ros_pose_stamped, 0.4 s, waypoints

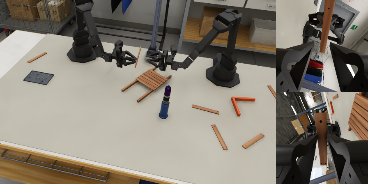R 257 -61 164, 0 100 -1, -26 -1 -96, 20. L 224 7 169, -12 -99 -2, 32 -6 95, 34. Camera 1261 138 887, -72 -12 -69, -21 98 4
right_pose: {position: {x: 0.2574, y: -0.0613, z: 0.1639}, orientation: {x: -0.703, y: 0.094, z: 0.094, w: 0.699}}
right_gripper: {position: 0.0195}
left_pose: {position: {x: 0.2242, y: 0.0067, z: 0.1686}, orientation: {x: 0.710, y: 0.072, z: -0.156, w: 0.683}}
left_gripper: {position: 0.0341}

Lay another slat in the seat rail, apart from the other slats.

right_gripper: {position: 0.0153}
left_pose: {position: {x: 0.2243, y: -0.0093, z: 0.1716}, orientation: {x: 0.703, y: 0.088, z: -0.095, w: 0.699}}
